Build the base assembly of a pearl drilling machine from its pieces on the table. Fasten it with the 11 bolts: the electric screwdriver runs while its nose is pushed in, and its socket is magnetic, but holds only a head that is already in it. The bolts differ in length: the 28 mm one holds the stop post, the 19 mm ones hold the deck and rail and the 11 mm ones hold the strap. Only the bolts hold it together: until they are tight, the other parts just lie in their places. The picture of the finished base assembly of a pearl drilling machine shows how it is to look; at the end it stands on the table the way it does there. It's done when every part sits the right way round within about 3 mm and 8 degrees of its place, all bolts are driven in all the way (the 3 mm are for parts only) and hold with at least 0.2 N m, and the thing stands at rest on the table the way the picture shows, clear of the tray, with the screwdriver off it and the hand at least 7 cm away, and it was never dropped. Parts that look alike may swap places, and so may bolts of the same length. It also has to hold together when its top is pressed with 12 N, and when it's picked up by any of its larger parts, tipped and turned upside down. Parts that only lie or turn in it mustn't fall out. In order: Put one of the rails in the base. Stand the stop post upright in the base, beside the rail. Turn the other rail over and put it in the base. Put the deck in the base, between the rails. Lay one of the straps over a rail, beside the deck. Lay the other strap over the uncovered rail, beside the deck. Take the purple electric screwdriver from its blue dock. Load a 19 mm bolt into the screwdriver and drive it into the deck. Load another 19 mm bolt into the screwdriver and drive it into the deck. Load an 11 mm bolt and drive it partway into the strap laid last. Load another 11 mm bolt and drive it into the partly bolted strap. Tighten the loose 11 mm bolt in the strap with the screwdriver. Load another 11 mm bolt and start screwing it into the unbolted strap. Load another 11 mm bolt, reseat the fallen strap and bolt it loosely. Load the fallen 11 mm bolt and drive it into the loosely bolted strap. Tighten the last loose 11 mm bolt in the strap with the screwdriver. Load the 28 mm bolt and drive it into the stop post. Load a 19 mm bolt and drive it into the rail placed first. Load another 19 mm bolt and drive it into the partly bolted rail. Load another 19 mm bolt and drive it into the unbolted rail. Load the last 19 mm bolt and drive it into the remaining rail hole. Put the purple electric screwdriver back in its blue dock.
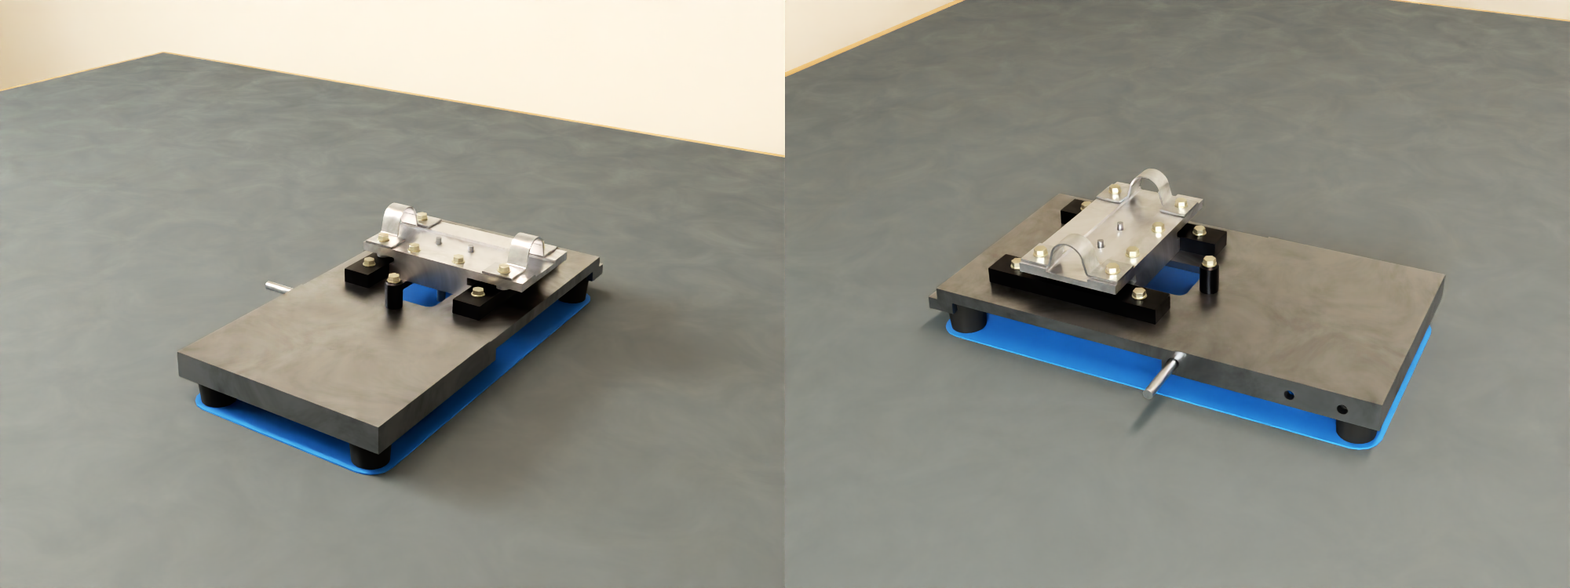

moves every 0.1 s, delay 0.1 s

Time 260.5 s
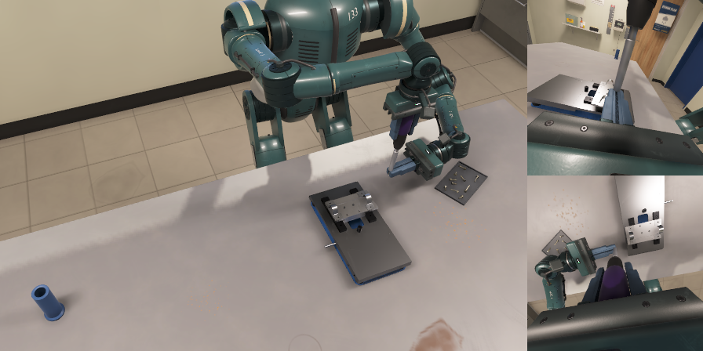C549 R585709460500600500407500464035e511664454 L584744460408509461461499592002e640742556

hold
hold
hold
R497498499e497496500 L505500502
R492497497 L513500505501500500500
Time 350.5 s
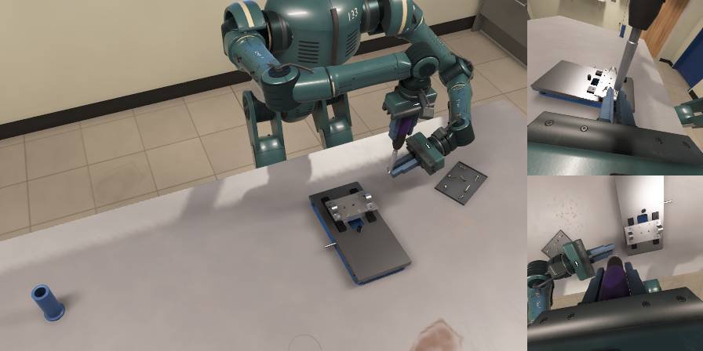C549 R585709460500600500407500464035e511667453 L585744460413533463461500592011e651731553

hold
R500499500 L501500501
R496498499 L507500504
R490496496 L513501506498502497500
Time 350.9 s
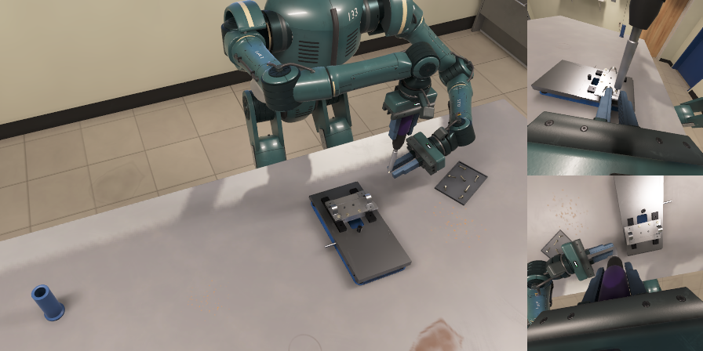C549 R584709460500600500407500464035e511666453 L586744460413533463461500592013e651731553

R480496493 L519502507493505490500
R471498490 L523505507488508482500
R460502486 L526508507483513474500
R452506484e451504491 L529511507481518469503
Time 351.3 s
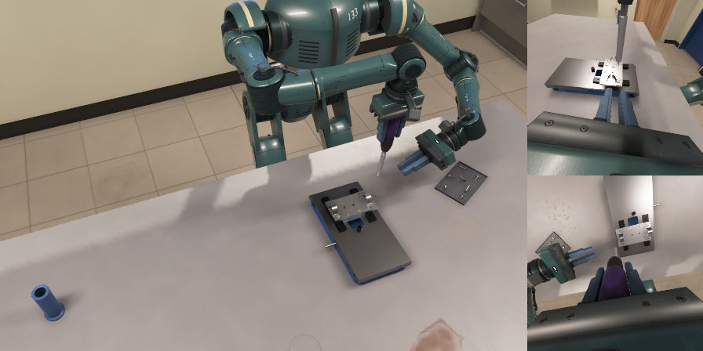C549 R574708457500600500407500464035e503667451 L595746463417545466471519594013e654727556

R450511484500500500500 L530512505481522468500
R453515486 L529513504482525468500
R460520488 L529513503484527469500
R469521490 L529513503487528470503
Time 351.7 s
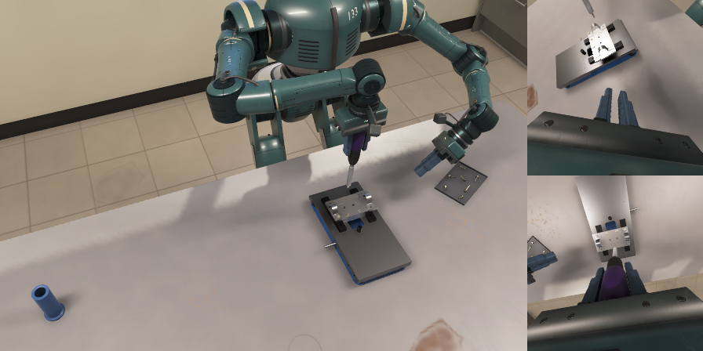C549 R554714450501600500407501464035e482670448 L608751466436572474520548585013e658720554

R481519494 L529514503489530471503
R490516497 L529514502491532472497
R496512499 L528515501494534473500
R499509499 L527516501496535475500
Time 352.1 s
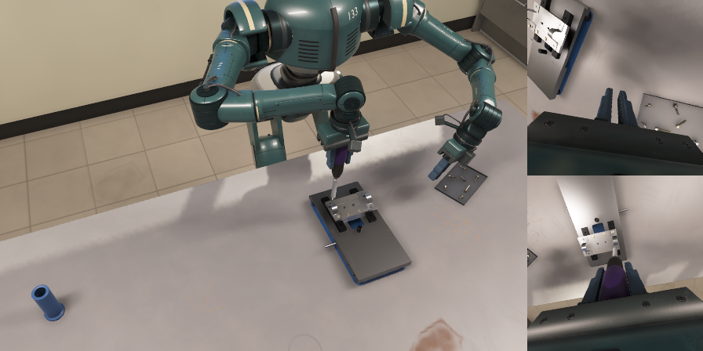C549 R546722447500600500407500464035e472675449 L620757466462591485573540555011e660715548

L527518502499535476500
L525518502501533478500
R500499500 L519518502503528483500
L514517502503521487500
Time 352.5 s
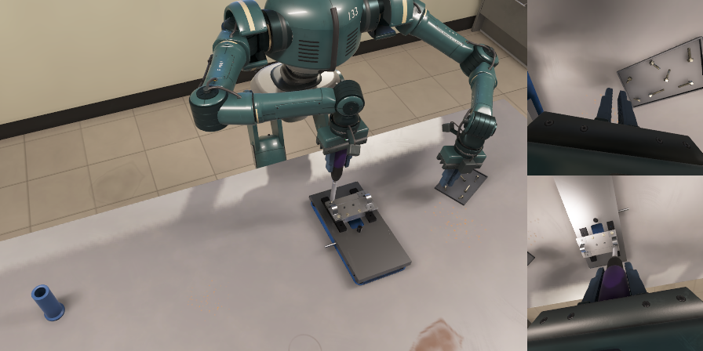C549 R546724447500600500407500464035e472676449 L631765467490599496599511510011e659712542

L507514501502512492500
L502510500501506497500
L500506500500502499500
hold
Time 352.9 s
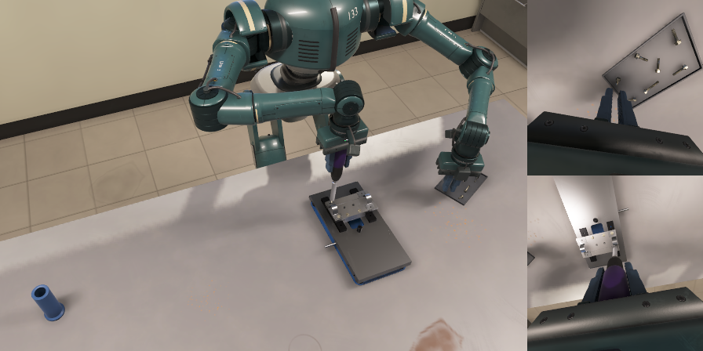C549 R546724447500600500407500464035e472677449 L634771467499600500600501493011e658713539

hold
hold
hold
hold
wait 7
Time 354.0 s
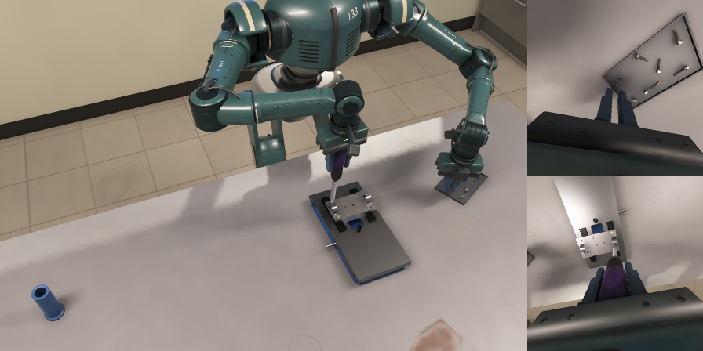C549 R546724447500600500407500464035e472677449 L634771467499600500600501493011e658713539

hold
R500499501
R499501503
R498503504
R498504503
R499503501
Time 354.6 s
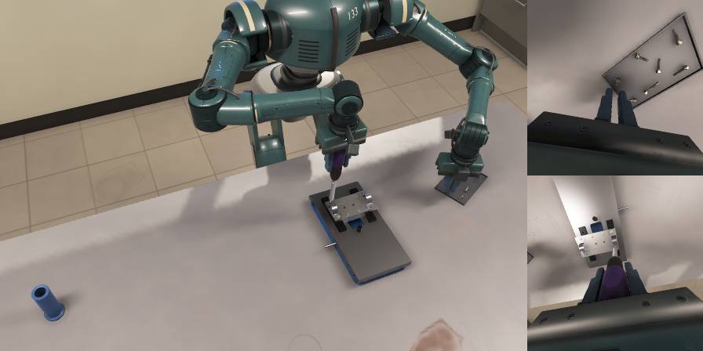C549 R546725448500600500407500464035e471677449 L634771467499600500600501493011e658713539

R500503500
R500502500
R500502500
hold
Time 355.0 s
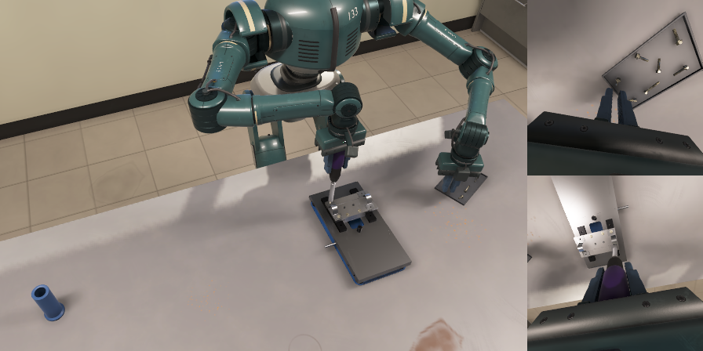C549 R546726448500600500407500464035e471678449 L634771467499600500600501493011e658713539

R500501500
R500501500
R500502500
R500502500
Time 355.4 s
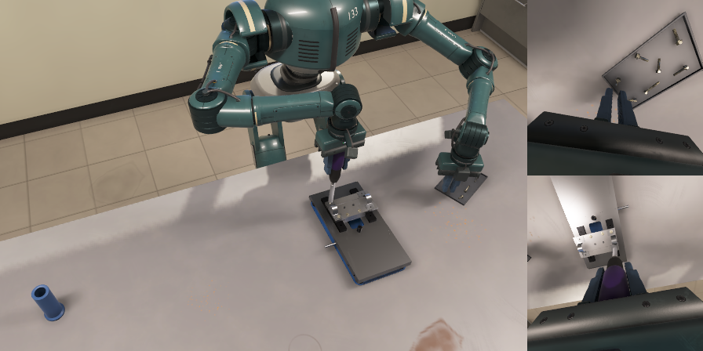C549 R546727448500600500407500464035e471678449 L634771467499600500600501493011e658713539

hold
hold
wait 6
R500502500
R500504500
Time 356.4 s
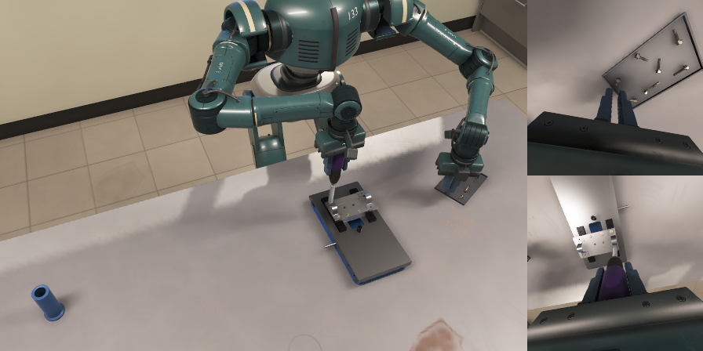C549 R546728448500600500407500464035e471679449 L634771467499600500600501493011e658713539

R500506500
R500507500
R499506500
hold
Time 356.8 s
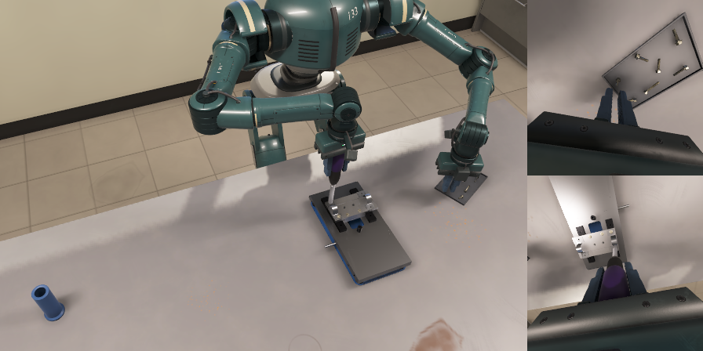C549 R546729448500600500407500464035e471679449 L634771467499600500600501493011e658713539

hold
R499505500
hold
hold
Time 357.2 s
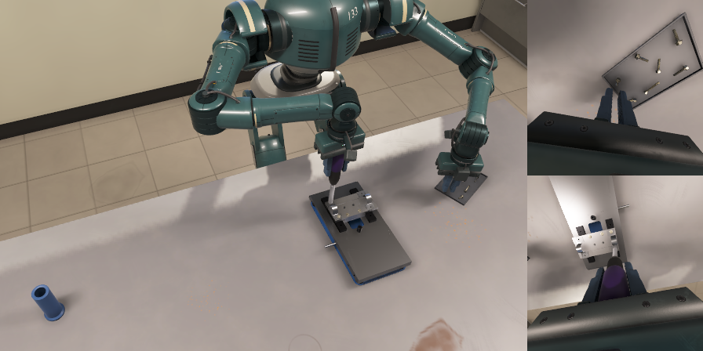C549 R545729449501600500407501464035e470679449 L634771467499600500600501493011e658713539

hold
hold
Re500510500
R499505500
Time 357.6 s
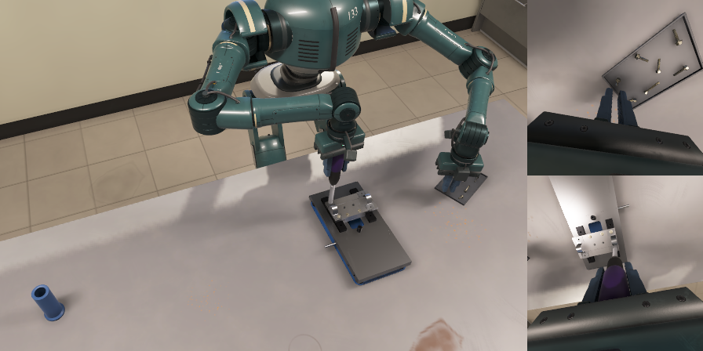C549 R545729449501600500407501464035e470679449 L634771467499600500600501493011e658713539

R500506500
hold
hold
R499506500
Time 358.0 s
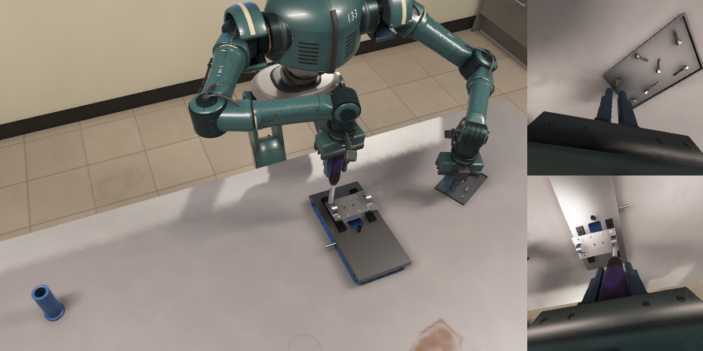C549 R545730449501600500407500464035e471682449 L634771467499600499600501493011e658714539

hold
hold
hold
R499506500
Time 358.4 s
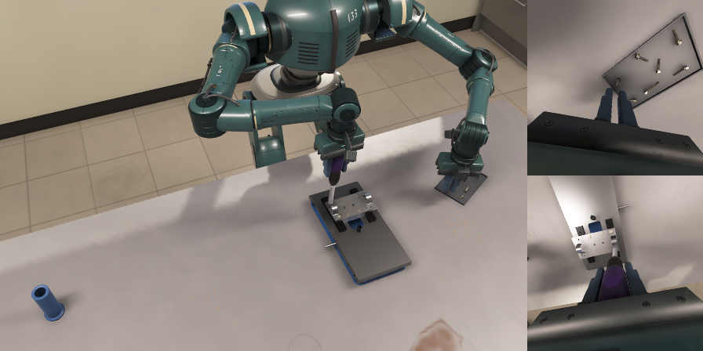C549 R545730449501600500407501464035e471682449 L634771467499600500600501493011e658714539

hold
hold
R499506500
hold
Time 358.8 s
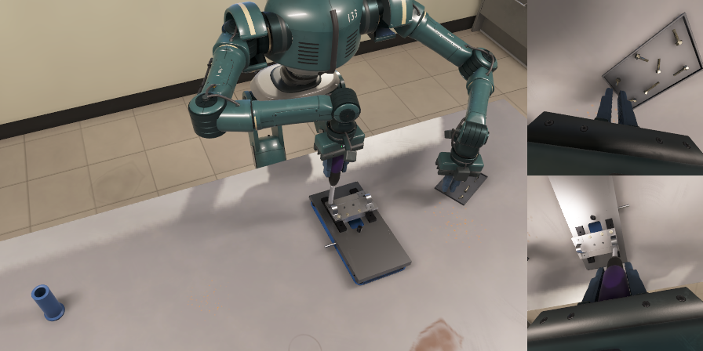C549 R545730449501600500407501464035e470682449 L634771467499600500600501493011e658714539

hold
R500506500
hold
hold
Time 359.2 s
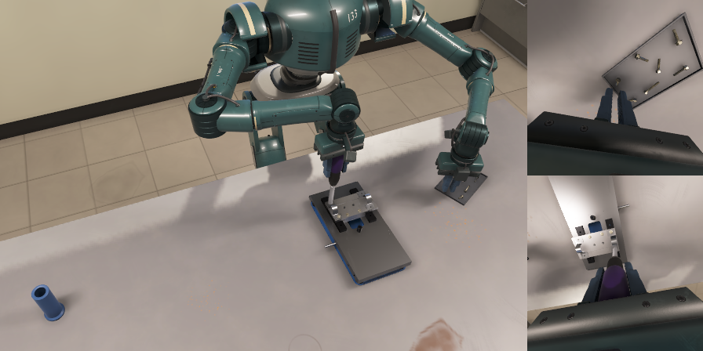C549 R545730449501600500407501464035e471682449 L634771467499600500600501493011e658714539

R499506500
hold
hold
hold
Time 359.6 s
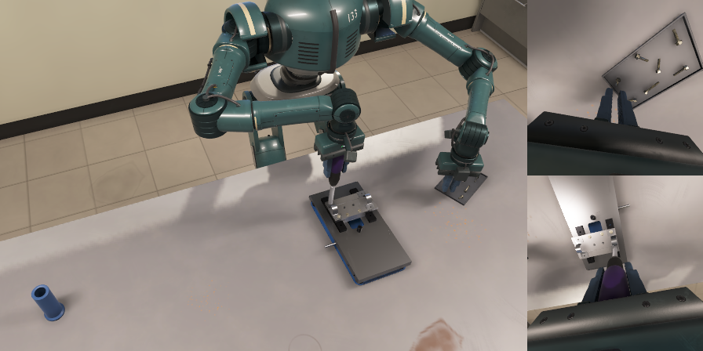C549 R545730449501600500407500463035e471682449 L634771467499600500600501493011e658714539

hold
hold
hold
hold
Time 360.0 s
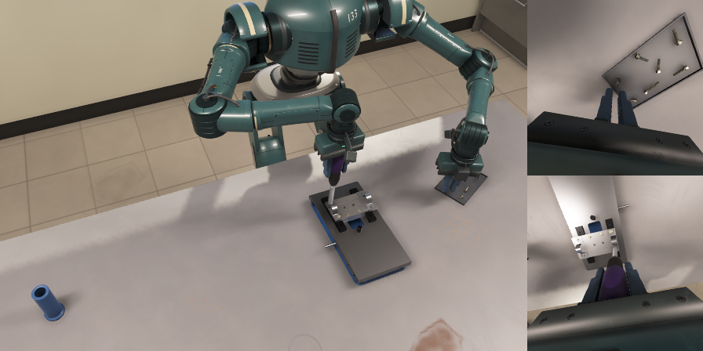C549 R545730449501600500407500464035e471682449 L634771467499600500600501493011e658714539

hold
hold
hold
hold
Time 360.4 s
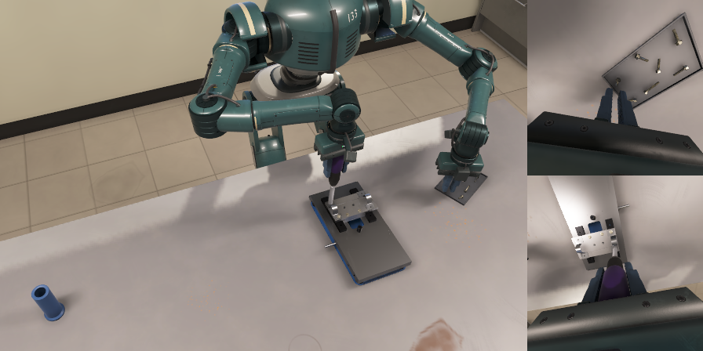C549 R545730449501600500407500464035e471682449 L634771467499600500600501493011e658714539

hold
hold
hold
hold
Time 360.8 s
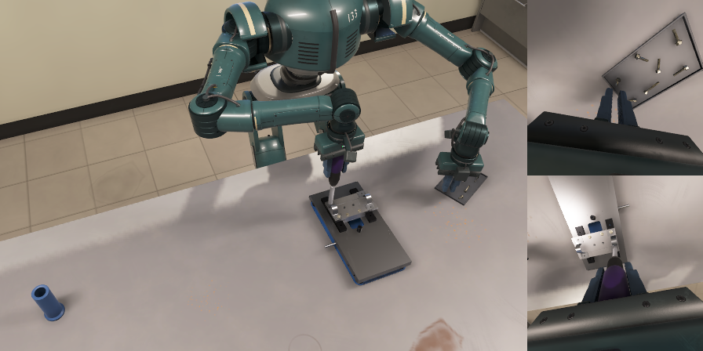C549 R545730449501600500407500464035e471682449 L634771467499600500600501493011e658714539

hold
hold
hold
hold
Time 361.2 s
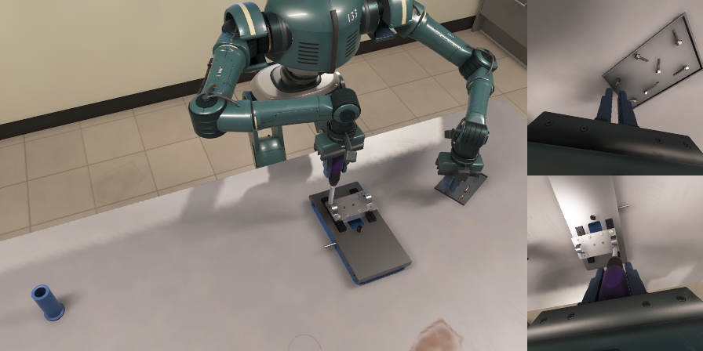C549 R545730449501600500407500464035e471682449 L634771467499600500600501493011e658714539

hold
hold
hold
hold
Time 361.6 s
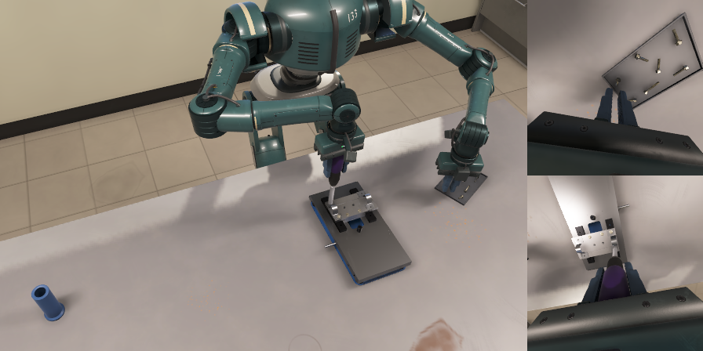C549 R545730449501600500407500464035e471682449 L634771467499600500600501493011e658714539

hold
hold
hold
hold
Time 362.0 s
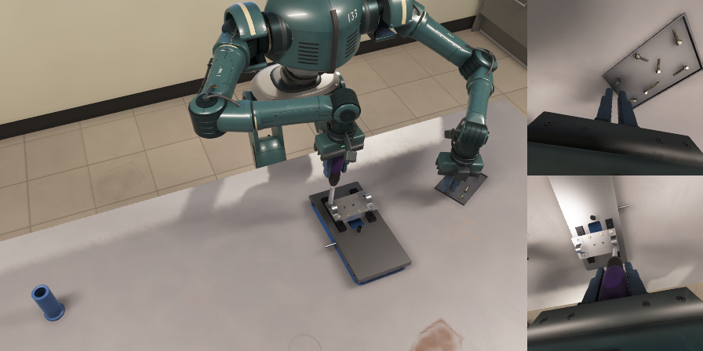C549 R545730449501600500407500464035e471682449 L634771467499600500600501493011e658714539

hold
hold
hold
hold
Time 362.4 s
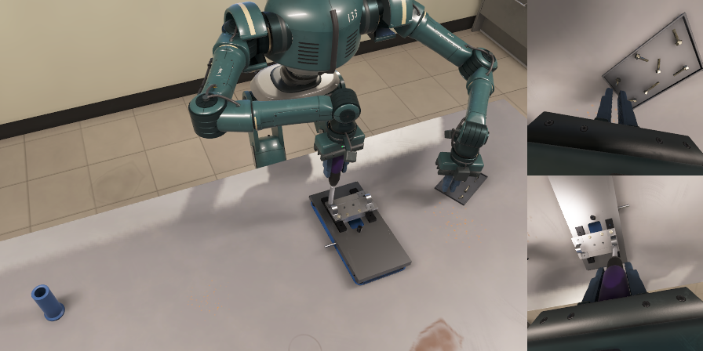C549 R545730449501600500407500464035e471682449 L634771467499600500600501493011e658714539

hold
hold
hold
hold
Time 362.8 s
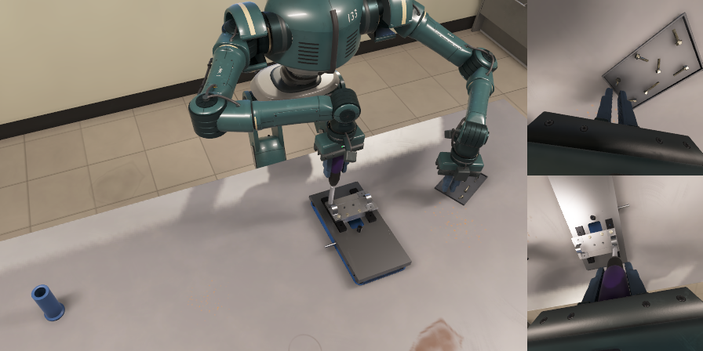C549 R545730449501600500407500464035e471682449 L634771467499600500600501493011e658714539

hold
hold
hold
hold
